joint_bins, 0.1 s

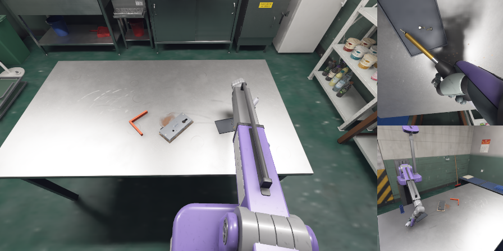R joints 7 74 289 -35 -89 -44, 690 -221 42, -63 -72 -30, 35 9 -93, 0, tips 36 66 102, 19 31 73, 6 29 74, -9 26 69, -20 27 69. Torso joints 685. Base. Head 1 55. Camera 29 172 894, 57 1 -82, 2 -100 0

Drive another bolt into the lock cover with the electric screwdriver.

128 128 129 129 128 128 0 128 128 128 128 128 128 128 129 127 128 128 128 128 128 128 128 128 128 128 128 128
